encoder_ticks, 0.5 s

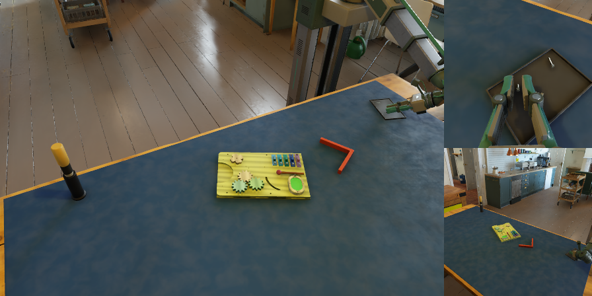R joints 9 69 148 148 -38 -111 -45, 596 -215 29, -67 -48 -56, -59 81 0, 12. Torso joints 693. Base. Camera 1315 -1388 872, -66 33 -67, 45 89 0
2145,2837,148,148,1613,785,1541,12,693,0,0,2048

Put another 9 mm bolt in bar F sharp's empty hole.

2148,2830,150,150,1621,789,1536,12,693,0,0,2048
